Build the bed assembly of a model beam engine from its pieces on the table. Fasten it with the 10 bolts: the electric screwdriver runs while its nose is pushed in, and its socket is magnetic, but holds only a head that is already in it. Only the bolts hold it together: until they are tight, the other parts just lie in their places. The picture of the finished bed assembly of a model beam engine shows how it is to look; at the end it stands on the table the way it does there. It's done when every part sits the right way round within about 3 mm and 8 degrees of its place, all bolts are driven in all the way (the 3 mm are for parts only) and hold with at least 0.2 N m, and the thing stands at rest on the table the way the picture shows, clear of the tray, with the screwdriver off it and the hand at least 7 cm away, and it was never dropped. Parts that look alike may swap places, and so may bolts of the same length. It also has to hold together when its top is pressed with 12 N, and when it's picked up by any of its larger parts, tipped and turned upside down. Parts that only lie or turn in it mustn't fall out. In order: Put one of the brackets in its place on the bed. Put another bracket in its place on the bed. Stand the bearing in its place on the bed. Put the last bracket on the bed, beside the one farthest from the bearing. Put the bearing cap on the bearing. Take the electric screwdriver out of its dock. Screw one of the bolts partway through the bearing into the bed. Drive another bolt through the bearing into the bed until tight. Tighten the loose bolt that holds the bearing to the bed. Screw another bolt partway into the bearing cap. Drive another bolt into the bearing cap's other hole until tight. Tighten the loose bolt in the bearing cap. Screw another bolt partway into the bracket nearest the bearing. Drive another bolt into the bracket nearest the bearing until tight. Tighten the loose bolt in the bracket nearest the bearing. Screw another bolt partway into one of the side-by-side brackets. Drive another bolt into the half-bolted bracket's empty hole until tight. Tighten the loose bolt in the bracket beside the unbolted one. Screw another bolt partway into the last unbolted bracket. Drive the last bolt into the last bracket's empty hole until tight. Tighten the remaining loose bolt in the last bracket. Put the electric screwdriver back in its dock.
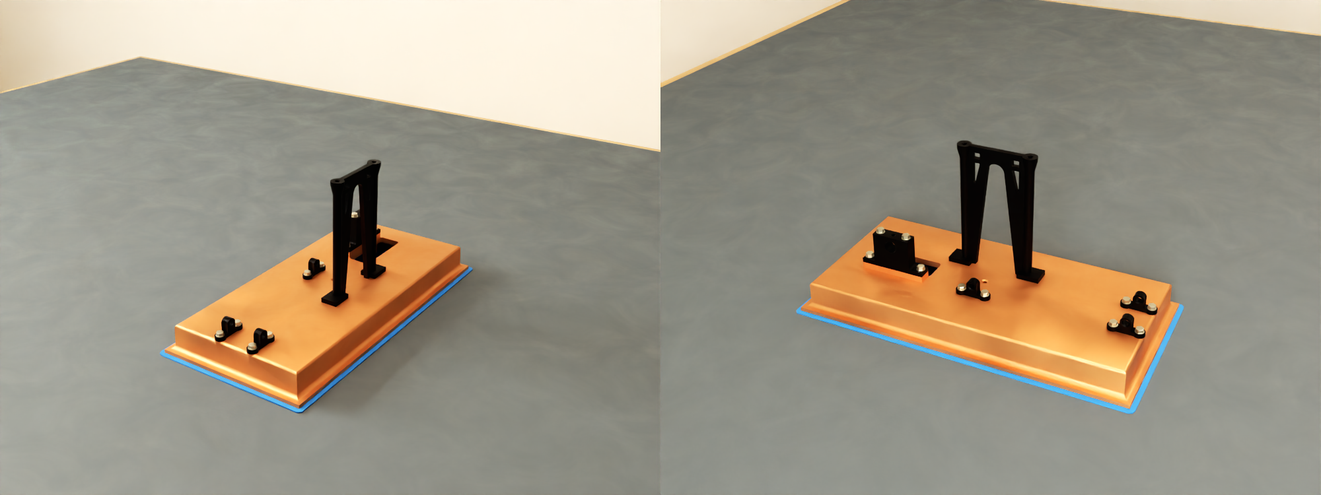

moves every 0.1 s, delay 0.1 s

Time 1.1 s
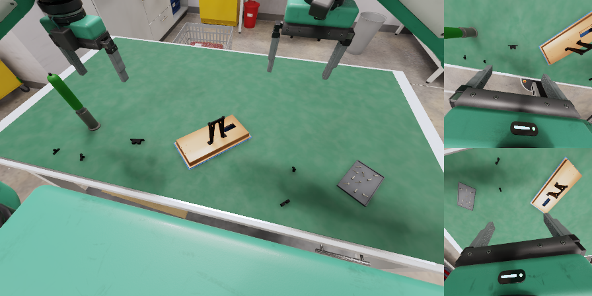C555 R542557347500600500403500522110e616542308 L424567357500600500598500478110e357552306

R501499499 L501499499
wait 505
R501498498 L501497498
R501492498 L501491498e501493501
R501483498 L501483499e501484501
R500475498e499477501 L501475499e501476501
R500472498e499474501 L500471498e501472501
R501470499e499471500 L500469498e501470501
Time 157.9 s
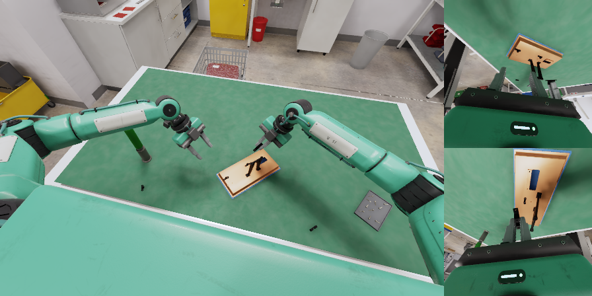C555 R540655364464593496563521426010e617600293 L479646349547586480565481573052e372586315

R515540511489513482500 L449520487515517509500
R510540506493509487500 L448520487514518510496
R506533502497505493500 L449520486513519510500
R502524500 L450520484512520511496
R501513499 L450520485511521511500
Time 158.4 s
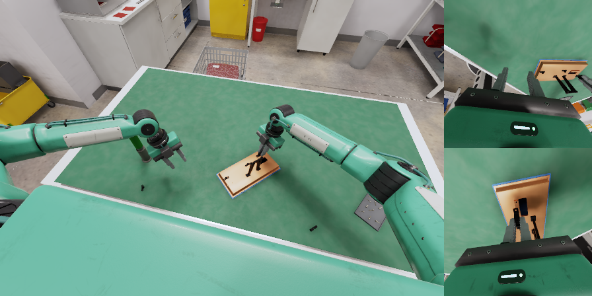C555 R544674368482598488554500416010e606602298 L452657342527596491588479543039e359578303

R500505498500500500500 L450519487509520511496
L450519487507520510500
L451518487506519510495
L451519487505517509500
L452522487504516508497
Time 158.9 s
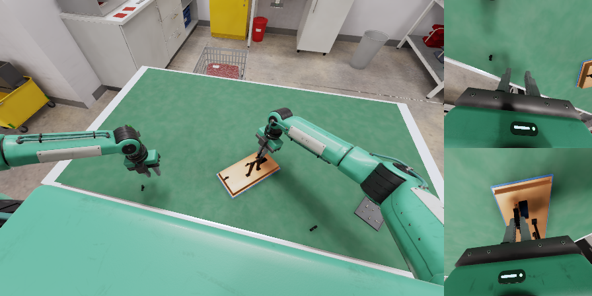C555 R544675368482598488554500416010e606603299 L426667335508600498599493507030e352571292

L458527489503513507500
L468529493502509505500
L483525497501505503500
L495519498e504507507
L501511498
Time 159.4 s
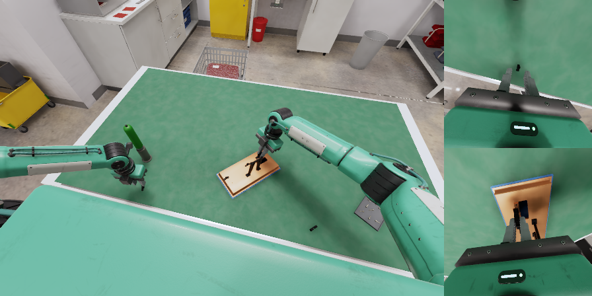C555 R544675368482598488554500416010e606603299 L412681332500600500600500492027e351570290

hold
R501498499
hold
hold
hold
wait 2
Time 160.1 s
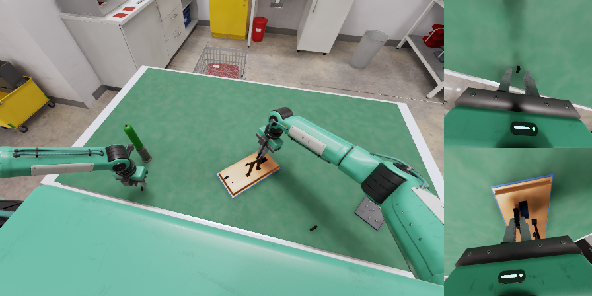C555 R544675368482598488554500416010e606603299 L412681332500600500600500492027e351571290

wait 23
R501500498
R502502498
R502505498
R502506498
R501506498
R501506499501501499500
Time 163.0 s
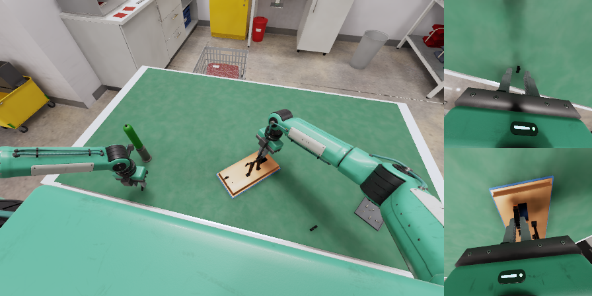C555 R545677367482598488554500416010e606604298 L412681332500600500600500492027e351571290

R501504499
R501502499500500500500
hold
hold
hold
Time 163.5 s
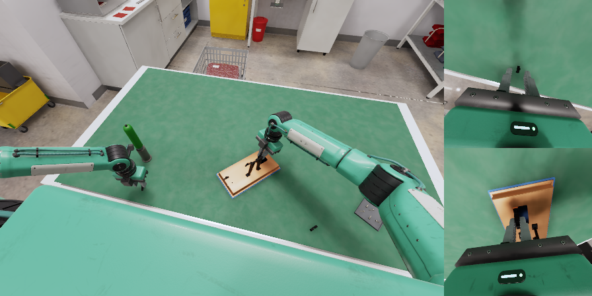C555 R545679368482598488554500416010e605604298 L412681332500600500600500492027e351571290

hold
hold
hold
hold
hold
hold
hold
hold
R501500499
hold
hold
hold
hold
hold
hold
hold
hold
hold
hold
hold
hold
hold
hold
R500500499
R500501498
hold
hold
R500502498
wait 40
R500500498
R500500498500500500514
R500499498500500500508
hold
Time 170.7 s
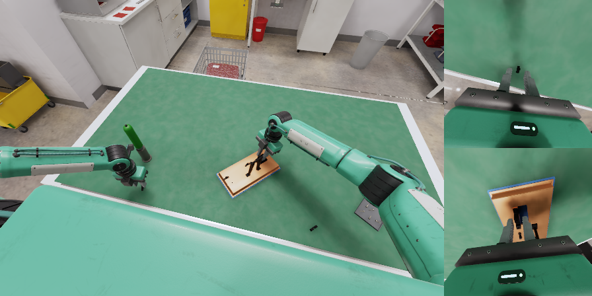C555 R545679367482598488553500415018e605604298 L412681332500600500600500492027e351571290

hold
R501499499
hold
R501498499
R502489500
R503478501501501501500
R500464497501504507500
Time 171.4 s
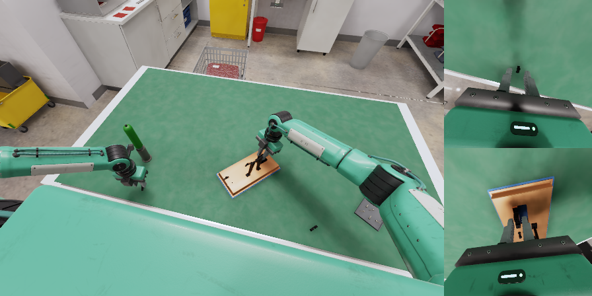C555 R545676368482598488553500415018e607603298 L412681332500600500600500492027e351570290

R496455491500508515500
R493452483499513522500
R490456477499516525500
R488460473498517527500
R486463472497518528500
